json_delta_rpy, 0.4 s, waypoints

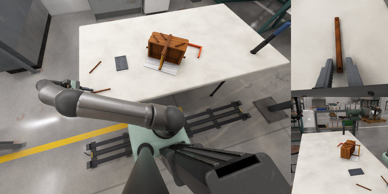R 390 414 17, -2 -74 -67, -100 3 0, 22. Base. Camera -11 134 627, 39 -11 -91, -28 -96 0

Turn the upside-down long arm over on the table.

{"arm": {"position": {"x": 0.0, "y": 0.2, "z": 0.3}, "grip": 0.14}, "base": {"forward": 0.0, "left": -0.2, "turn_left": 0.0}}
